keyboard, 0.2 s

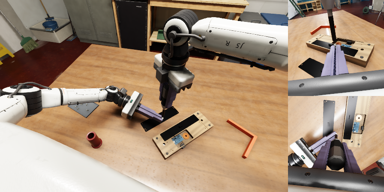R 81 378 292, 0 100 0, 46 0 -89, 30. L 74 516 296, 90 24 -37, -39 0 -92, 2. Base. Head 23 50. Camera 592, 0 77 64, 100 0 0

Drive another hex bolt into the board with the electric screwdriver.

R> d1 f8 s1 x10 L> x1
